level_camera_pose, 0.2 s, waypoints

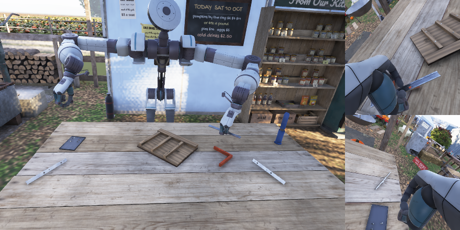R -602 495 1097, 0 100 0, -43 0 -90, 0, tips 24 50 133, 27 67 136, 9 55 88. L 353 612 1079, 10 95 29, 51 -30 80, 3, tips 24 -41 133, 27 -72 135, 9 -56 79. Base. Camera 750, 2 43 90, 100 -5 0
R350624524500600500457500410000t500500500i500500500m500500500 L588653520510595529551470580003t500500500i500500500m500500500 B500500500

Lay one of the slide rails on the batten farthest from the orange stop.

Rt500501500i500499500 L575653522511595529566471570000t501492497i501507497
